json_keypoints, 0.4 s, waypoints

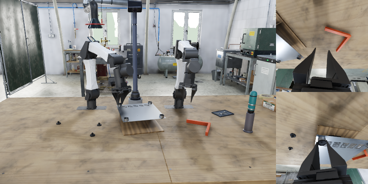R 253 -101 102, 23 15 -96, -54 84 0, 26. L 339 278 141, 24 -12 -96, 38 92 -2, 38. Camera 1451 -45 502, -96 4 -27, 4 100 0
{"right": {"points": [225.4, -118.4, 217.3, 265.0, -120.0, 101.8, 240.2, -81.7, 101.7]}, "left": {"points": [310.5, 292.5, 256.3, 350.1, 305.0, 140.0, 327.9, 251.5, 141.2]}}

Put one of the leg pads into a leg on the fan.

{"right": {"points": [224.9, -118.6, 217.3, 267.5, -124.9, 101.7, 236.8, -77.1, 101.7]}, "left": {"points": [310.5, 292.3, 256.3, 350.3, 304.6, 140.1, 328.2, 251.5, 141.2]}}
